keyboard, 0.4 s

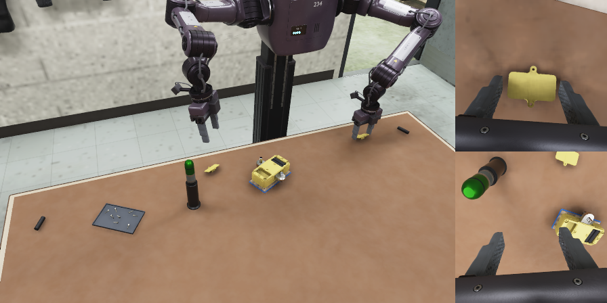R -59 700 914, 16 99 -6, 37 -1 93, 66. L 557 952 1221, 0 100 1, 90 0 43, 67. Base. Camera 1736, -1 65 76, 100 1 0

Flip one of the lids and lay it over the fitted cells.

L> f5
